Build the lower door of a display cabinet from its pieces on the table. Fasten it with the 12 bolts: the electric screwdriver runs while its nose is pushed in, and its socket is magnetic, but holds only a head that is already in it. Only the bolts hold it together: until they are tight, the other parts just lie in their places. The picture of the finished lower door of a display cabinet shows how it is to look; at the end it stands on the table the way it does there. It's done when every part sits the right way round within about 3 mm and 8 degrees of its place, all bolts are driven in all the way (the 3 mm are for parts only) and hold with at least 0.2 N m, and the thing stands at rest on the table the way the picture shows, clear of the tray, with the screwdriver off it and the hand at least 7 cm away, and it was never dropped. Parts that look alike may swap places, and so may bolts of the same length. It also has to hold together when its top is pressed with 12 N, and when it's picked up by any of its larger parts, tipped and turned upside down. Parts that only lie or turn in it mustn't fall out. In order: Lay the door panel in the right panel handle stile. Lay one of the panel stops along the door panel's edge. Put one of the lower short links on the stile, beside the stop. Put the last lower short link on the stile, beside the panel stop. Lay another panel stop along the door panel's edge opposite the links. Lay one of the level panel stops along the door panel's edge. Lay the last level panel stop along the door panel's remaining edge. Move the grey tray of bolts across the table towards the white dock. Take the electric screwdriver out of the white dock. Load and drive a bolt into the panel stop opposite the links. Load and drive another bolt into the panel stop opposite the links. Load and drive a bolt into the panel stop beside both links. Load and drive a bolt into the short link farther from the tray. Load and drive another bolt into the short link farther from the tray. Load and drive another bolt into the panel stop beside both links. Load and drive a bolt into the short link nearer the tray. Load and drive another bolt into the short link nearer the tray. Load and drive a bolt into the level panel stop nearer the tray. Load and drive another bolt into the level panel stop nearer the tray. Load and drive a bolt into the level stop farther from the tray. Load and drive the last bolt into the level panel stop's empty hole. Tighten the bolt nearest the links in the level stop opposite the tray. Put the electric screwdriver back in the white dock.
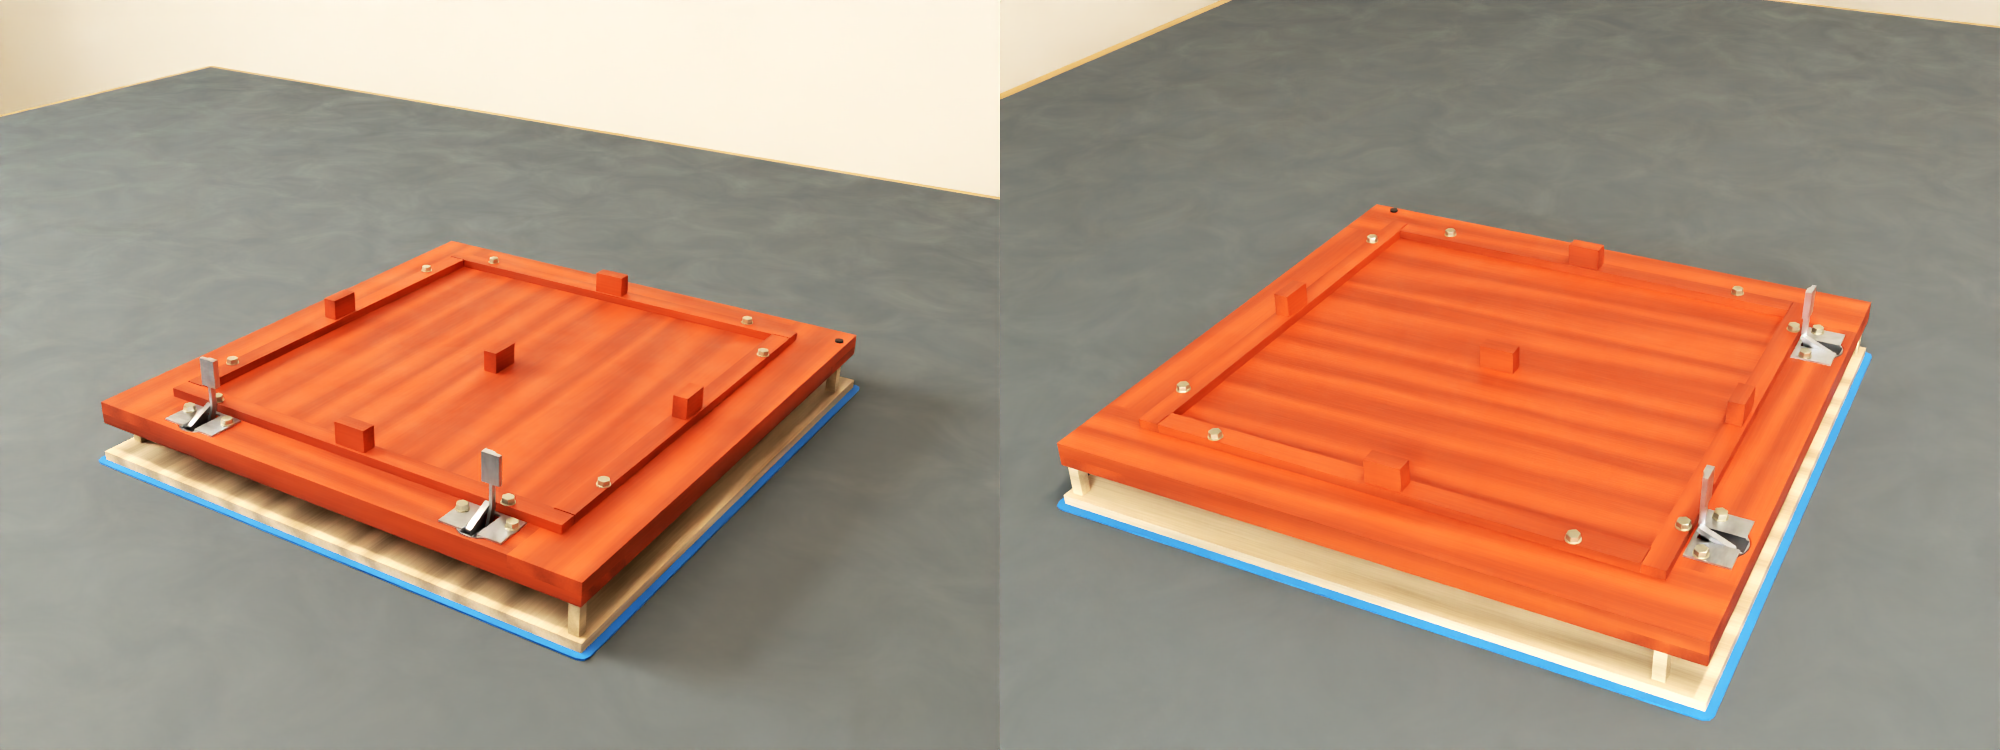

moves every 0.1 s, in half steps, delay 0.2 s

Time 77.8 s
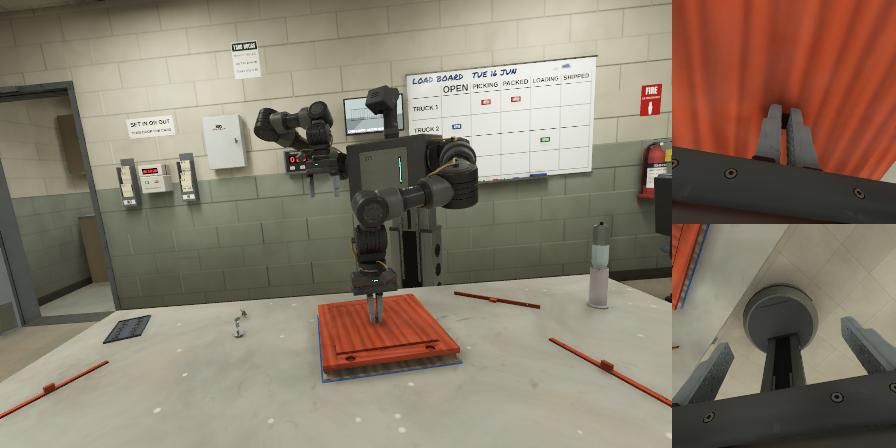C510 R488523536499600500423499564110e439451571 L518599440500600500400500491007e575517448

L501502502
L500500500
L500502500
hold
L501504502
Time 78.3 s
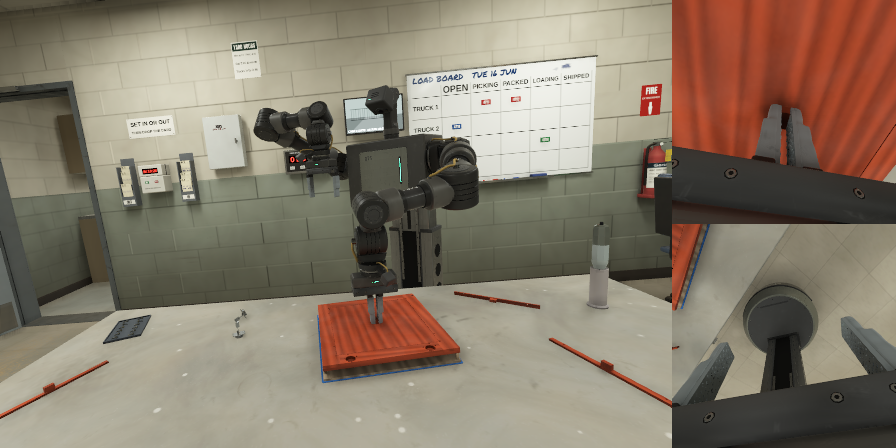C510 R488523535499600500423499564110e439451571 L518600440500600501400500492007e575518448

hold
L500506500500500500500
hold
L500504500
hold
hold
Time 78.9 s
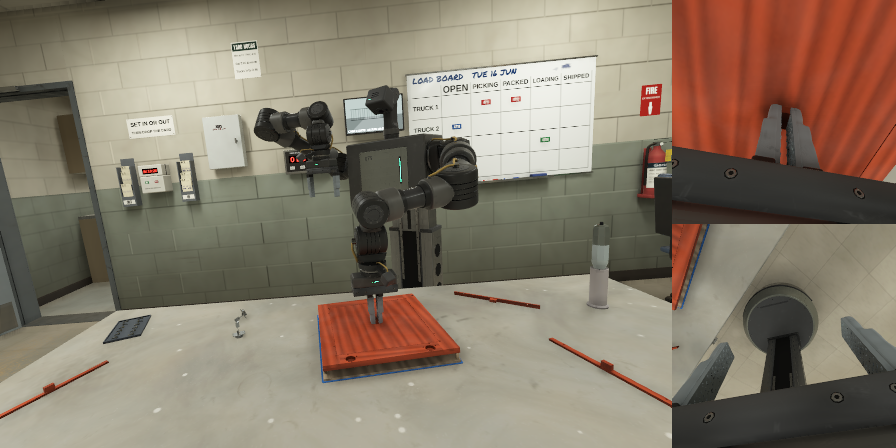C510 R488523536499600500423499564110e439451571 L518600440500600501400500492007e575518448

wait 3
L499504498
L497504499
L496504502
L499504503
hold
hold
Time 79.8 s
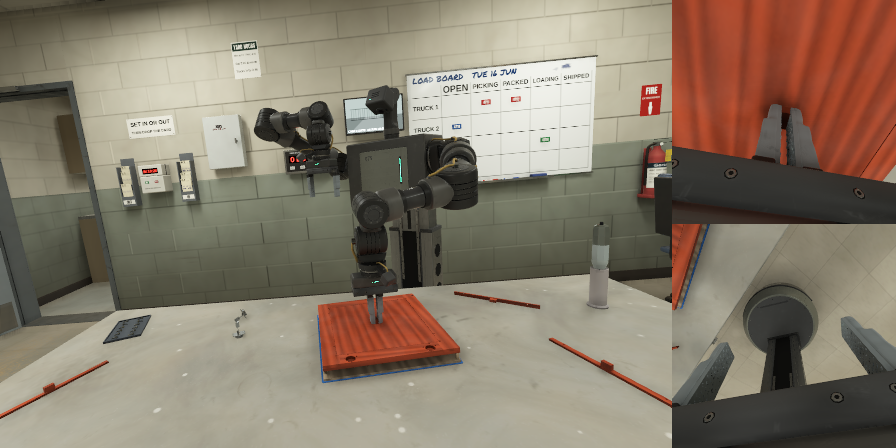C510 R488523536499600500423499564110e439451571 L518600440500600500400500491007e575518448

L502504504
L504504503
L503504501
hold
L504504500
L504504498
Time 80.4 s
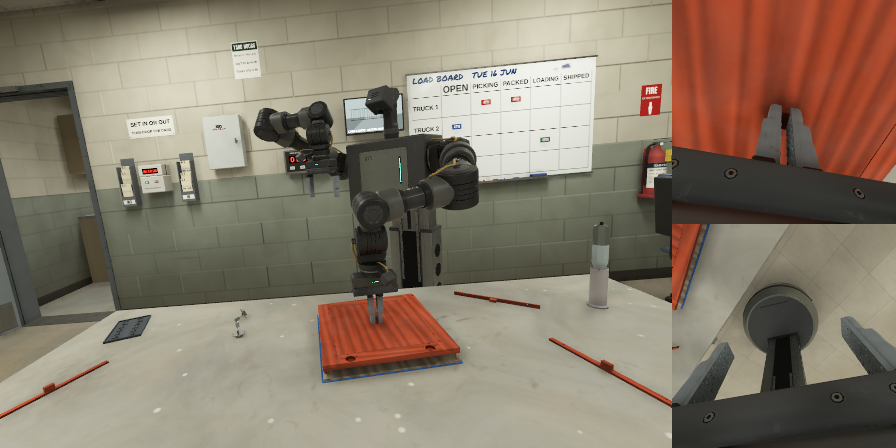C510 R488523536499600500423499564110e439451571 L518600440500600500400500491007e575518448

L503504496
hold
L500504496
hold
L498504496
hold
L496504497
L495504498
hold
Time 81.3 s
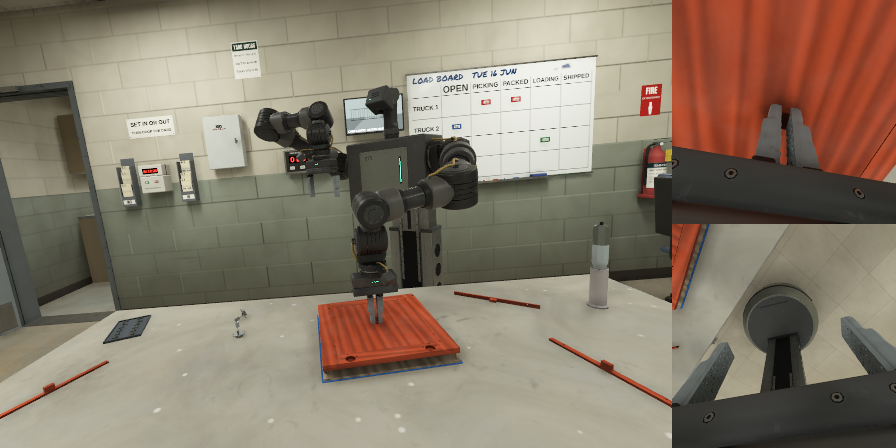C510 R488523536499600500423499564110e439451571 L518600440500600501400500492007e575518448

L494504501
L495504503
L497504504
L496502506
L497504508
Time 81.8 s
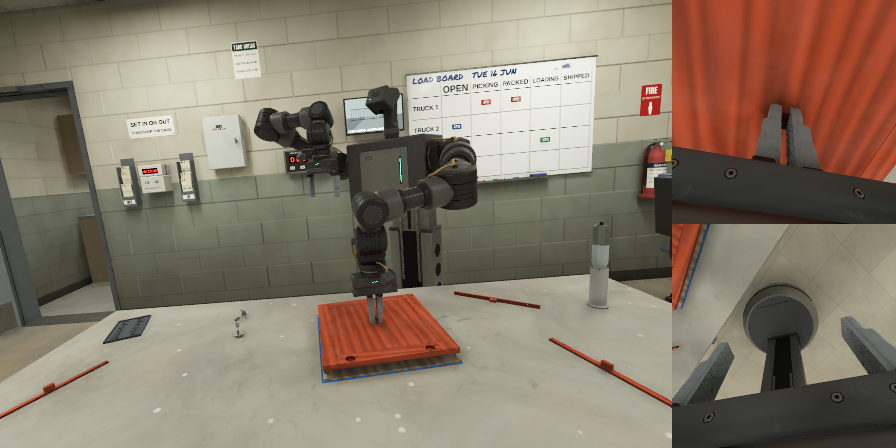C510 R488523536499600500423499564110e439451571 L518600440500600501400500491007e574518448

L499502507
L500502509
L502504510
hold
L504504509
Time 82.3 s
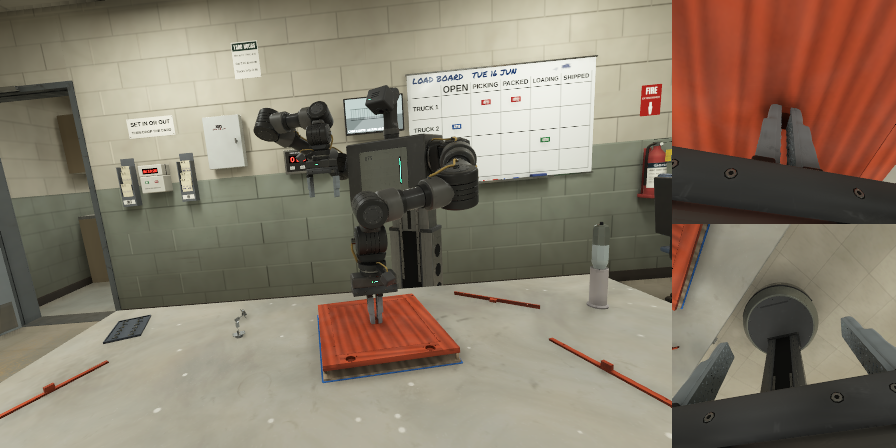C510 R488523535499600500423499564110e439451571 L518600440500600500400500491007e575518448

L503502507
L504504503
L502504499502500499500
L501504497
L500504496502498499500
hold
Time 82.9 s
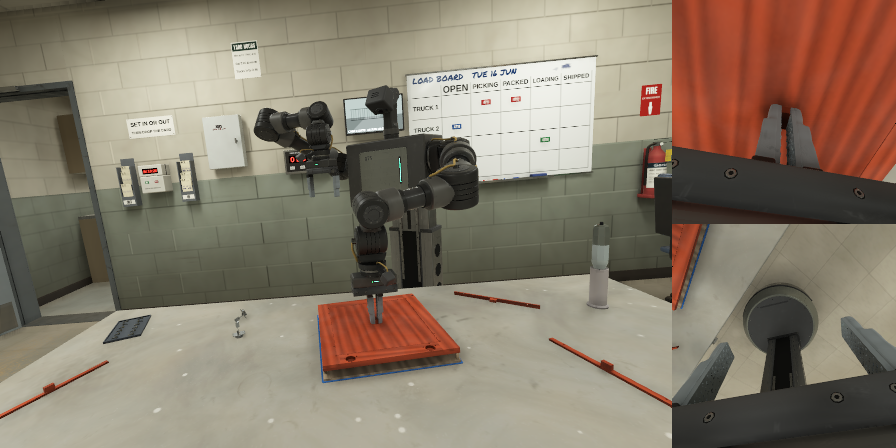C510 R488523536499600500424499564110e439451571 L518600440500600500400500491007e575518448

L500504496
L500504496500500500500
L501504497500502500500
L502504495
L501504493
L502504490
hold
L501504488
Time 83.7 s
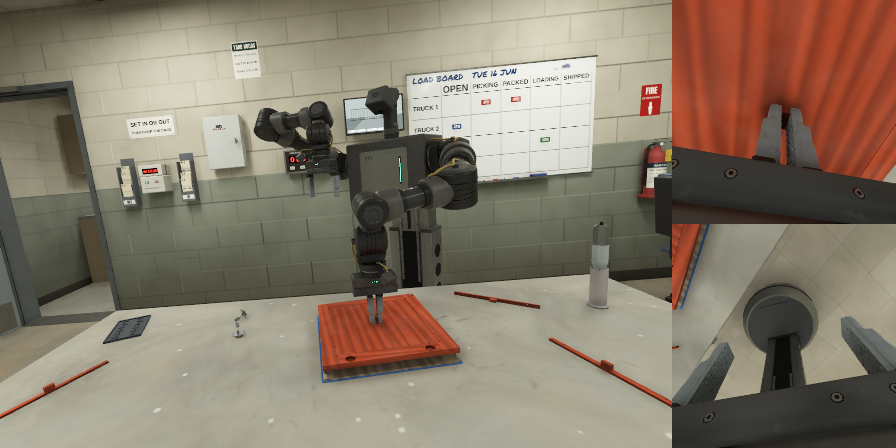C510 R488523536499600500423499564110e439451571 L518600440500600501400500492007e575518448

L499500498500500500500
hold
hold
hold
hold
hold
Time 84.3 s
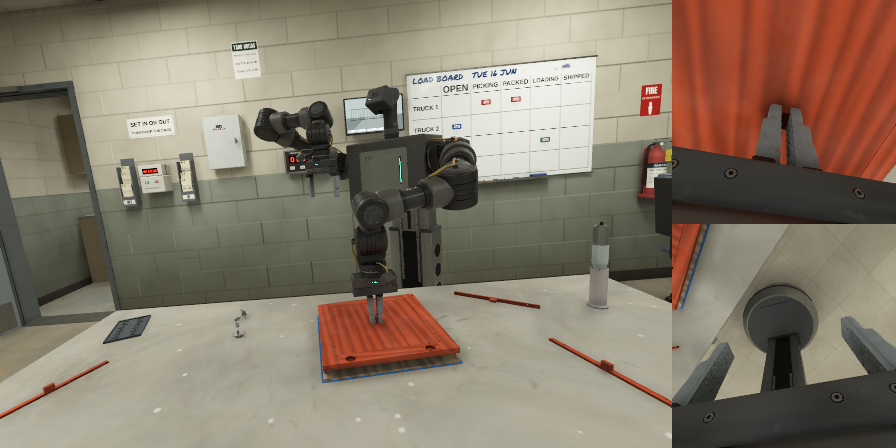C510 R488523536499600500423499564110e439451571 L518600440500600501400500492007e574518448

hold
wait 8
L499502498500500500514
L499502498500500500511
hold
hold
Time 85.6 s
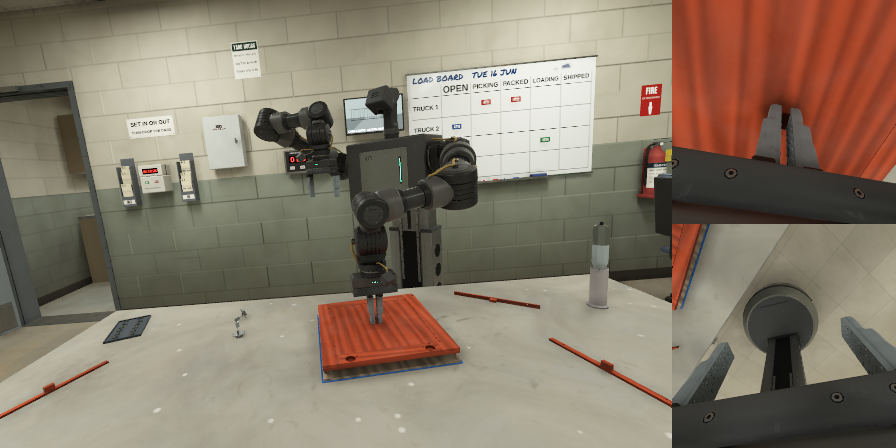C510 R488523536499600500423499564110e439451571 L518600440500600501400500492007e574518448

hold
hold
L500498500
L500494500
L500486500e500480496
L500472500
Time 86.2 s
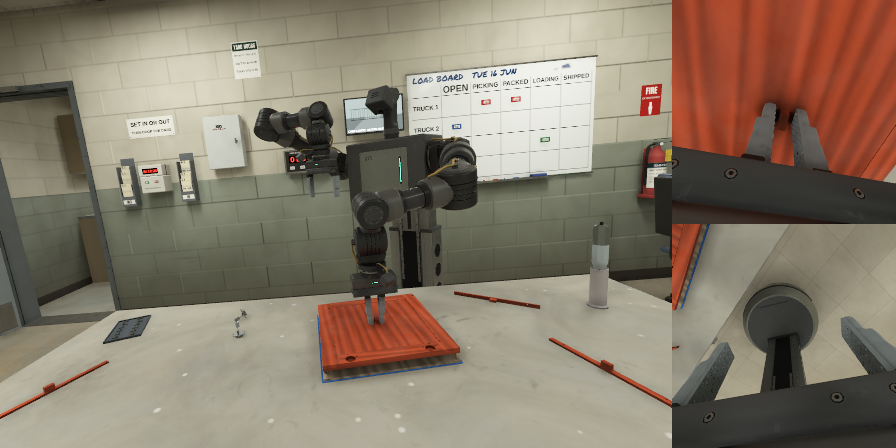C510 R488523536499600500423499564110e439451571 L517600439500600501400500492018e574518448

L500460500e502456490
L500456500e502450490
L500458500
L500468500e502466495
Re499498498 L503480501
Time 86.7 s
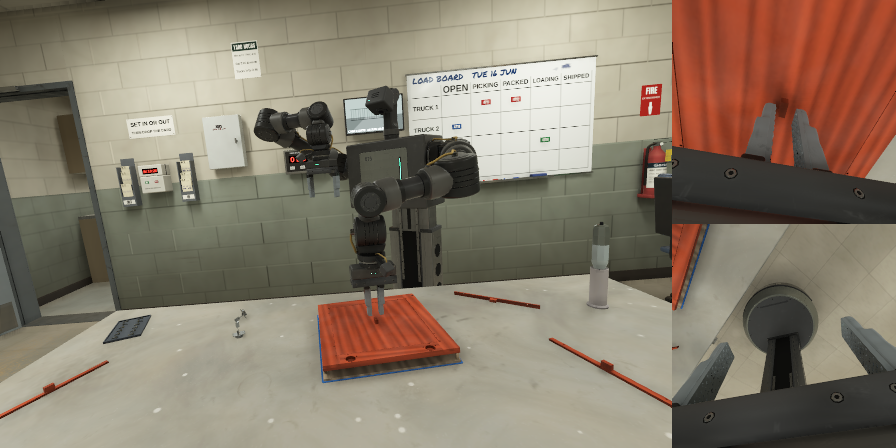C510 R488523536499600500423499564110e439451571 L517591439500600501400500492018e575508446

hold
hold
L501504502
hold
hold
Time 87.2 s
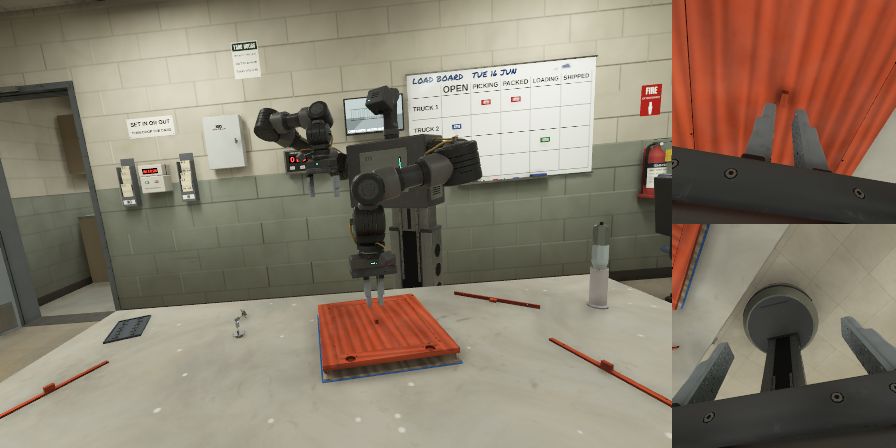C510 R488523536499600500423499564110e439451571 L518588440500600501400500492018e575504445

hold
L500500500
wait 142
L500500500500500500504
L507498497500498500500
L516498492500492500507
L532498483500486500500e531486490
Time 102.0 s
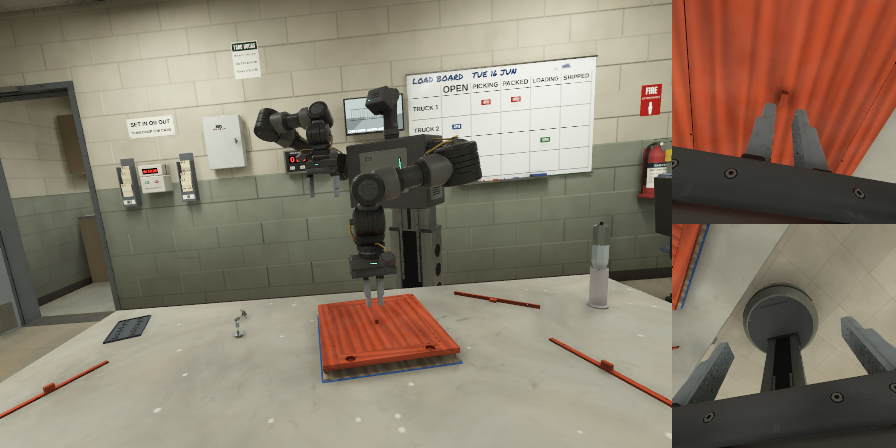C510 R488523536499600500423499564110e439451571 L518588439500600501400500492022e575504445

L546498476500478500504e541474485
Re499500498 L565496469500470500500e558462482
L580494464500462500500e571458482
Re497492495 L590490457500458500500e576450484
L598498456500456500500e581470488
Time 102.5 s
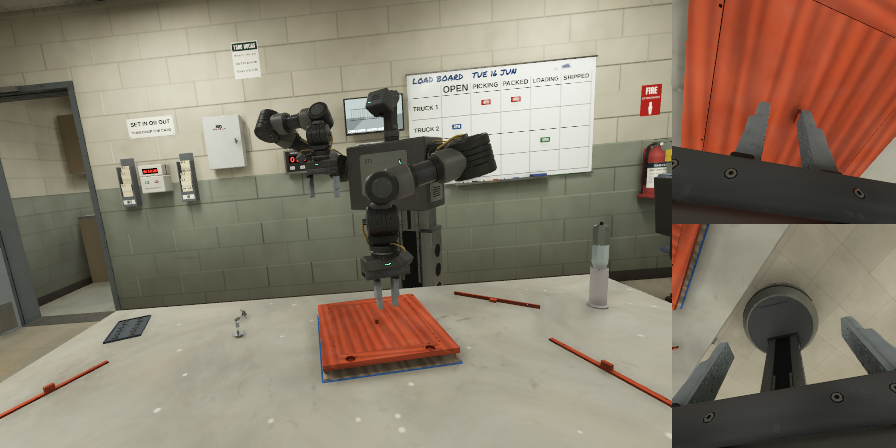C510 R488524536499600500423499564110e439452571 L527588435500600501403500476029e583499443

Re499496498 L594492451500456500500
L593500454500456500506e582500495
L591500455500456500500
L592494452500456500500
L594498455499456498500
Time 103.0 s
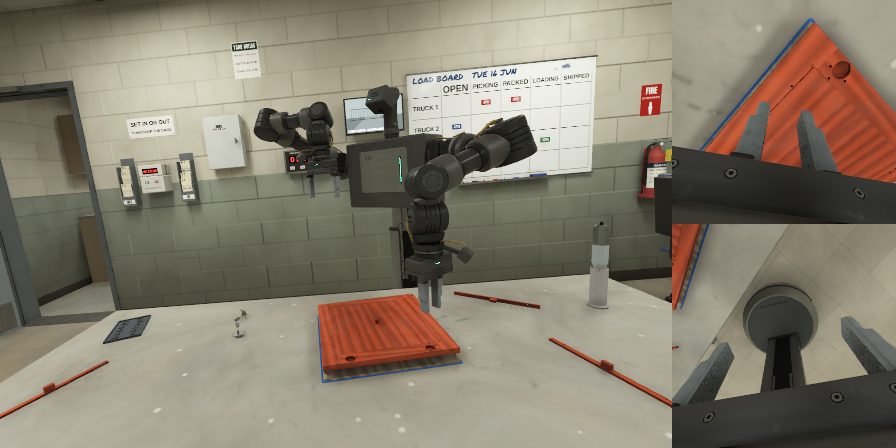C510 R488523535499600500423499564110e439450570 L553586422499600501422500438029e609493440

L595494453499456498497
L596496455500456500500
L593496454500456500500
L592496456499456498500
L590494455499456498500
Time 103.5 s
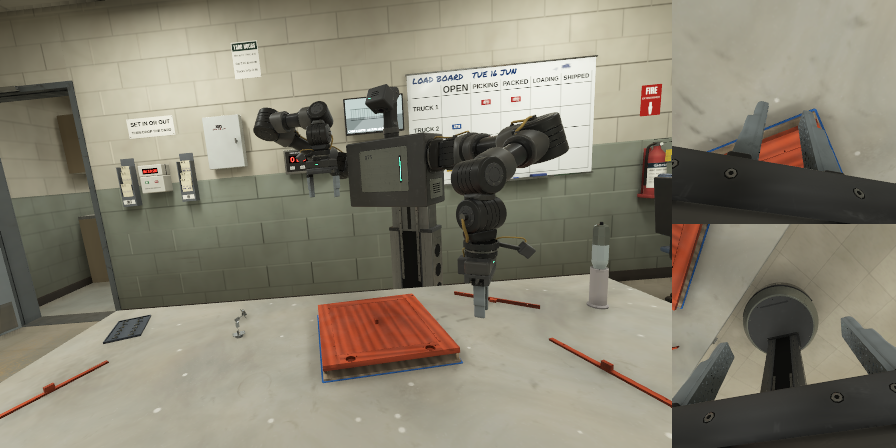C510 R488523536499600500423499564110e439450570 L575585411499600500448500414032e623494441

L595494453499456498500e543496511
L593492454500456500500
L593492454500456500500
L593496454499456498500
L584504458499460498500
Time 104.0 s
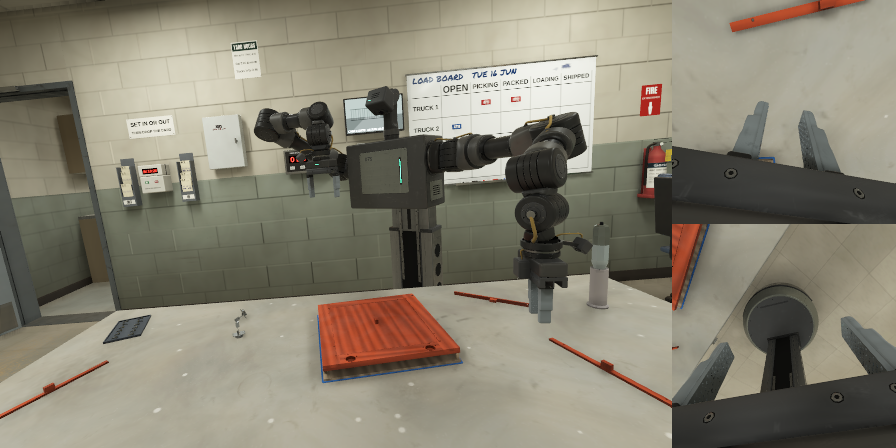C510 R488523536499600500423499564110e439451571 L602583398499600500490500401032e636494444

L571508464499466498500
L552512473497474499500
L538516482497482499500
L522514490500490500500
L510512498500496500500
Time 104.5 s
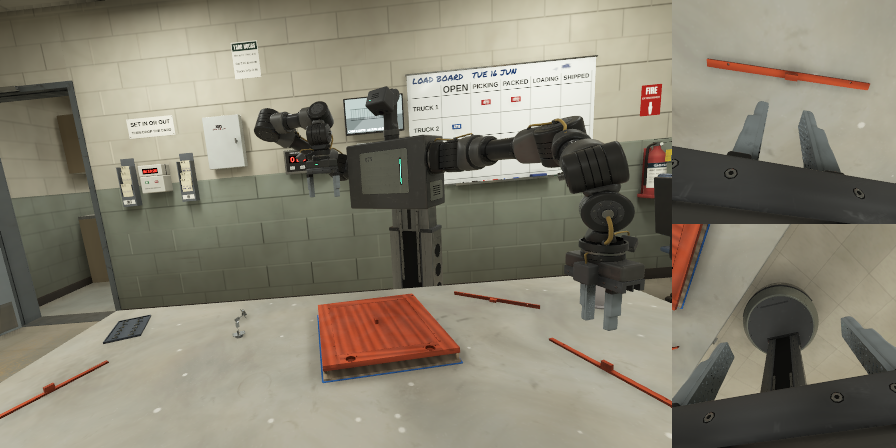C510 R488523535499600500423499564110e439451571 L620585389500600500520500402032e637497445

L502508499
hold
hold
hold
hold
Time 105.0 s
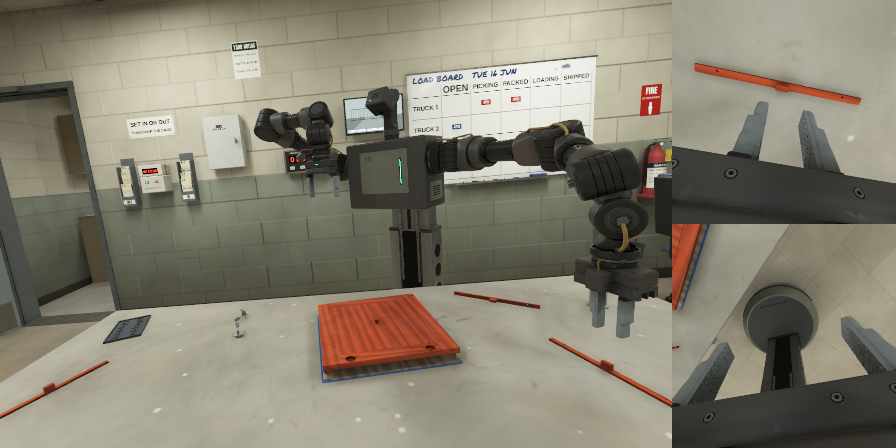C510 R488523536499600500423499564110e439451571 L623587388500600500523500403032e637498444

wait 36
L500504500
L501510502
L501520502
L502532504500498500500
L502540504
L502546504
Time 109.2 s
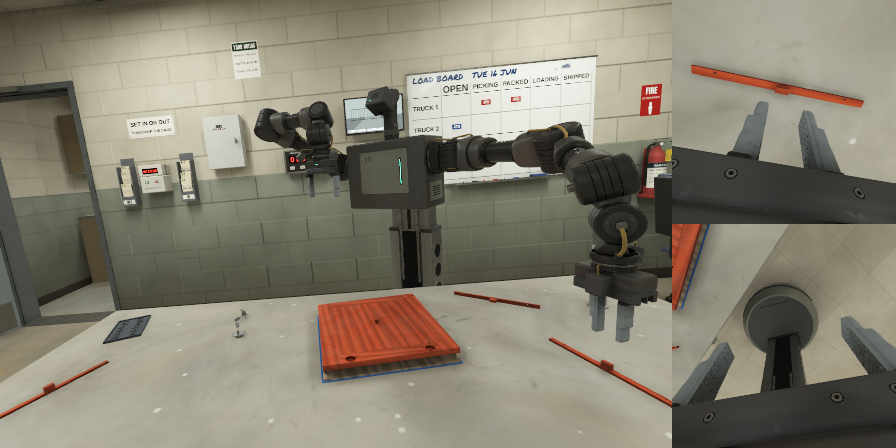C510 R488523536499600500423499564110e439451571 L623590388500600500523500403032e636500444

L501544502
L501542502500498500500
L501534502
L501528502
L500520500
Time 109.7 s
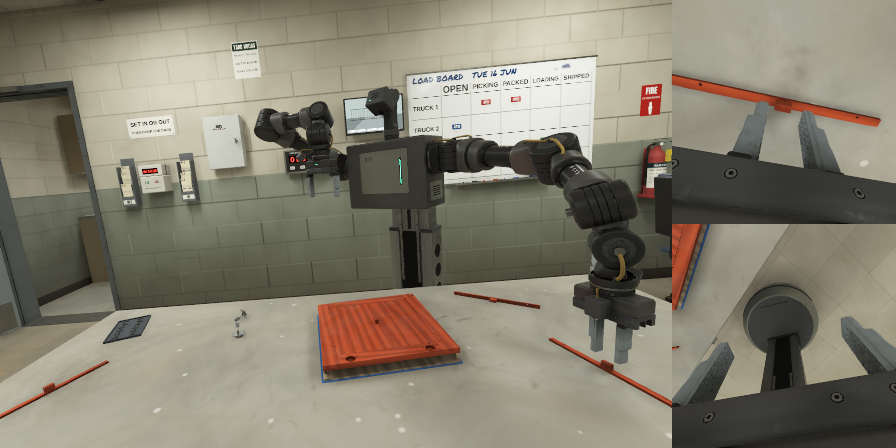C510 R488523536499600500423499564110e439451571 L623602389500600500525500403032e634506444

L500516500
L500512500
L500508500
L498504501
hold
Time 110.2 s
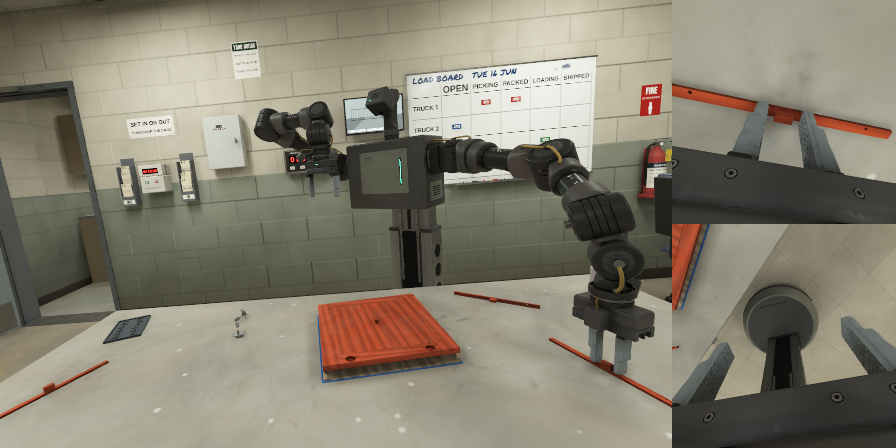C510 R488523536499600500423499564110e439451571 L623607389500600500525500403032e632510444

hold
L500500500500500500468
hold
hold
hold
hold
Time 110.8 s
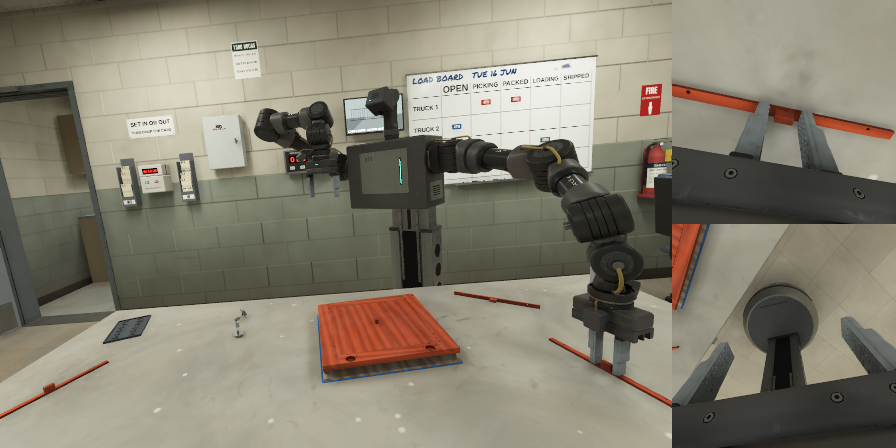C510 R488523536499600500423499564110e439451571 L623607389500600500525500403023e632510444

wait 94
L500498500
L500494500
L500488500e502484499
L501476502
L499464503
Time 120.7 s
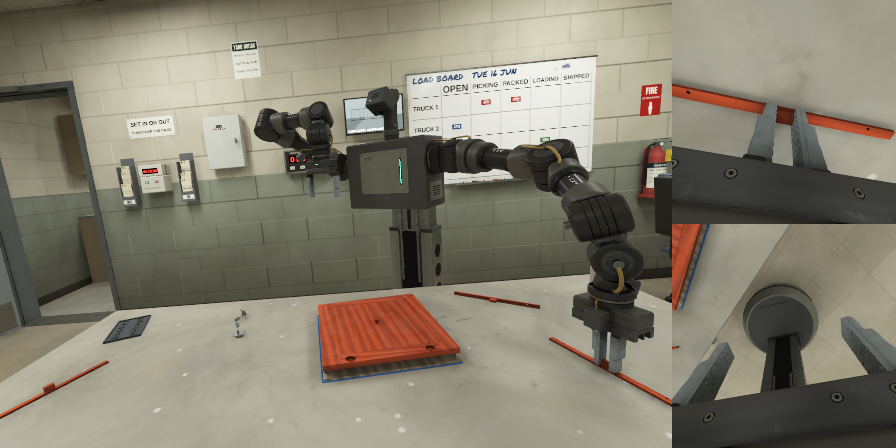C510 R488523536499600500423499564110e439451571 L623606389500600500525500403017e632510444

L495456503500504500500
L482452504500508500500
L465452506500516500500
L443460511500526500500
L425474515502536499500
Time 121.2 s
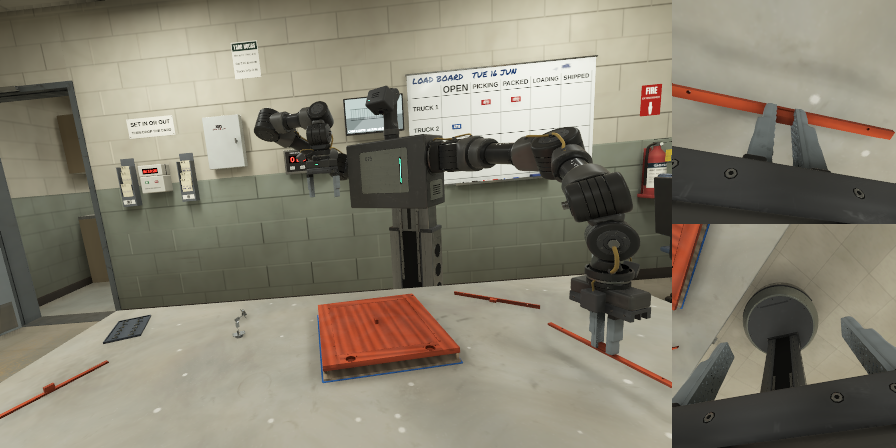C510 R488523536499600500423499564110e439451571 L621596389500600499521499402017e636503444

L408484521502544499500
L398490522500548500500
L392492525500550500500
L391494527500552500500
L391494527501552502500
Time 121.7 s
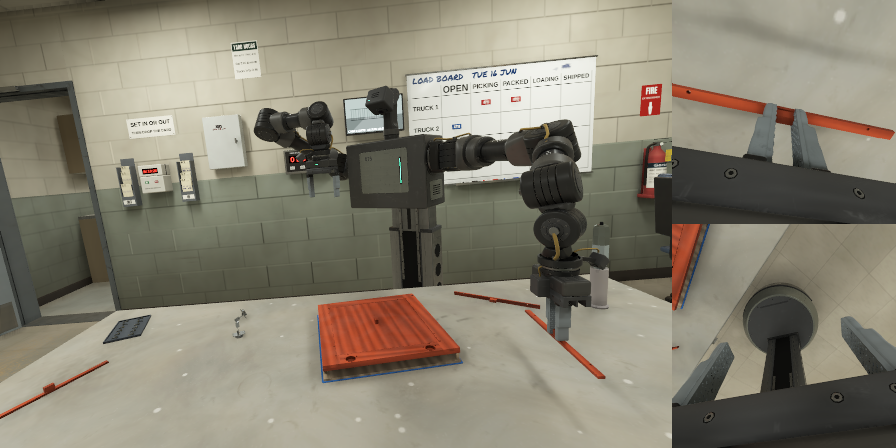C510 R488523536499600500423499564110e439451571 L596591394500600499481500402017e627498442

L397494525501550502500e434486491
L396494523500552500500
L394494524500552500500
L393494526500552500500
L395488526498550501500
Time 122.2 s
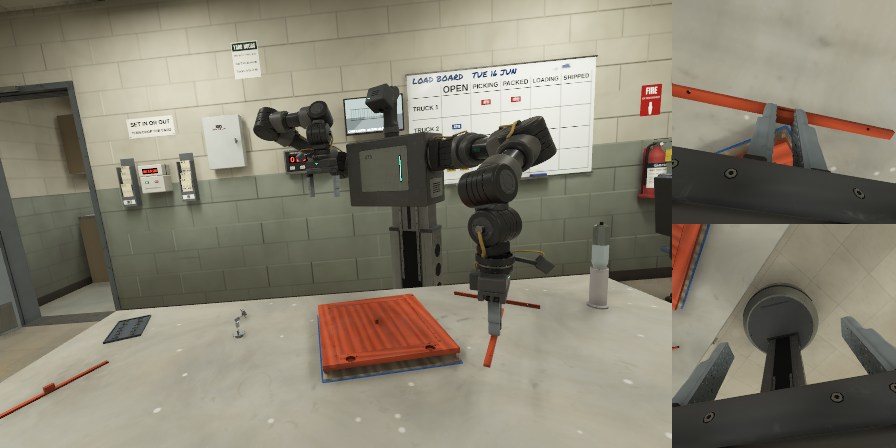C510 R488523536499600500423499564110e439450570 L571589400500600500442500419017e613495440

L397488526498550501500
L395490526501552502500
L394494524500552500500
L392494525500550500500
L402498522500546500500
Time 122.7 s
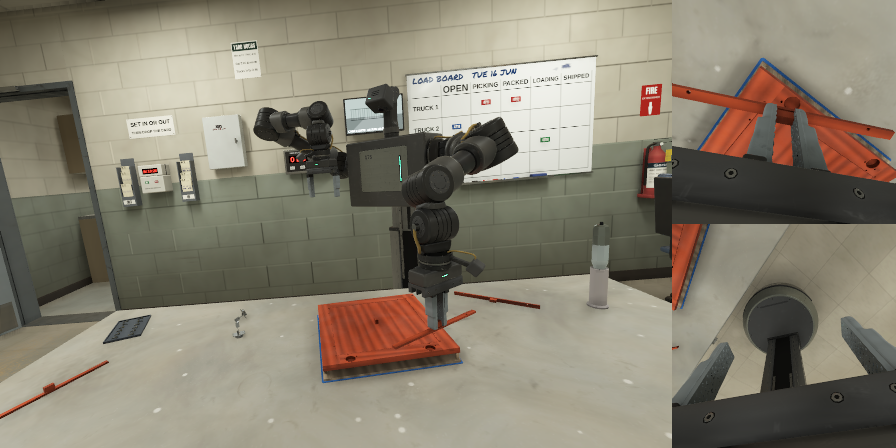C510 R488523536499600500423499564110e439450570 L541587407499600500409499458017e586494442

L417506517498540501500
L435514513498532501500
L456520510500522500500
L477520507500512500500
L490518502
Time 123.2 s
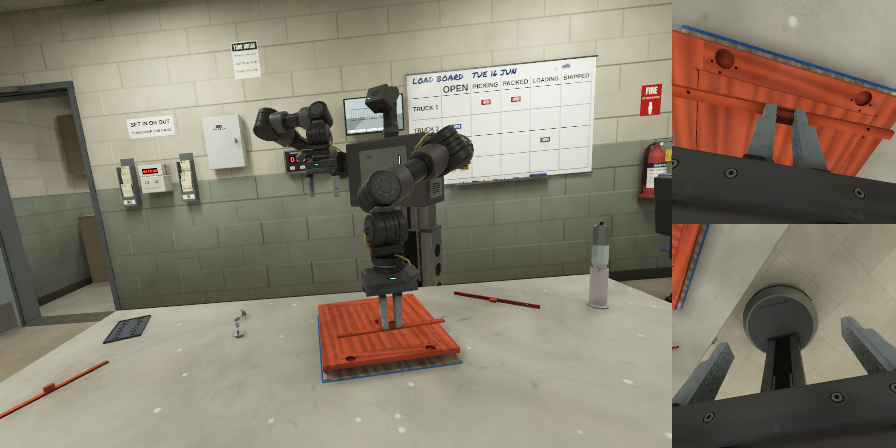C510 R488523536499600500423499564110e439450570 L521589412500600500401500489017e566497449

L497512499
hold
L500502500500502500500
hold
hold
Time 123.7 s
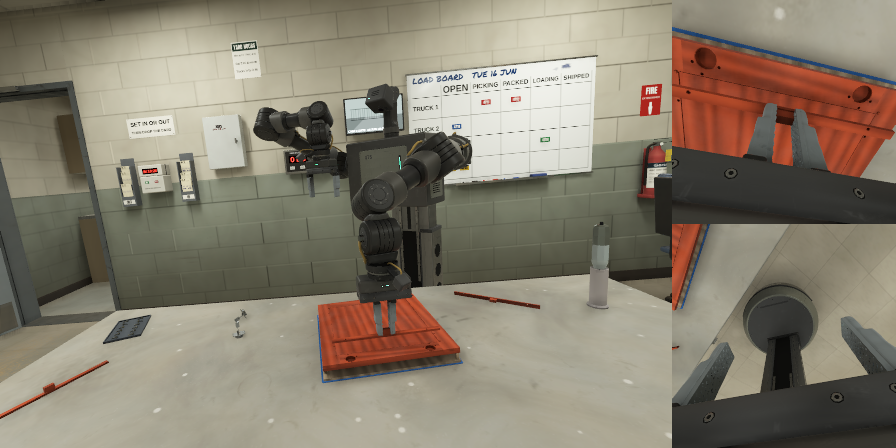C510 R488523536499600500423499564110e439450570 L520592412499600500400499491017e564499450

hold
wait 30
L500502500
L501506497
L502510495500498500500
L502516490
